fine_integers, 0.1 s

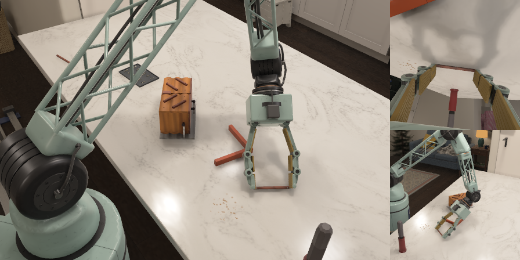R 352 -449 32, -71 -22 -67, 29 -96 0, 98. Base. Camera -384 -426 822, 73 20 -65, 26 -97 0
35171,-44863,3162,27324,4139,-12262,9832,0,0,0

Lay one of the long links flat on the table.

35088,-44689,2758,26952,3811,-12977,9363,-9,-10,2
